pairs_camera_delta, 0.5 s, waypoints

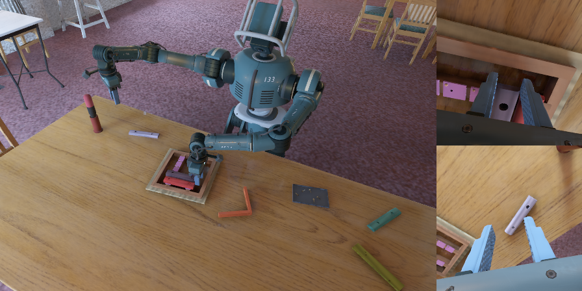R -453 -205 1240, -2 74 67, -57 -56 60, 39. L -81 143 1202, -2 74 68, -27 65 -71, 31. Base. Camera 1718, 3 -74 -67

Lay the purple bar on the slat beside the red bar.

R: position x=+0 y=+0 z=+0 | L: position x=+0 y=+1 z=+0 rotation rx=+0.0 ry=+0.0 rz=+0.1 grip=+15 | base forward=+0 left=+0 turn_left=+0.0
